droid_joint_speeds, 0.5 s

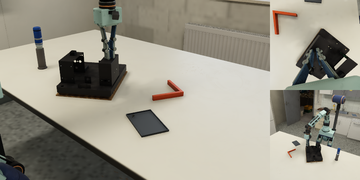R joints -12 37 -33 95 24 55 66, 540 -107 157, 0 0 -100, -99 10 0, 12. Torso joints 326. Base. Camera -203 -953 514, 66 62 -42, 69 -73 0

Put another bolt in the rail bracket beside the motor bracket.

[-0.49, 0.06, -0.31, 0.03, -0.34, -0.08, 0.39, 0.93, 0.000, 0.000, 0.000, 0.000]
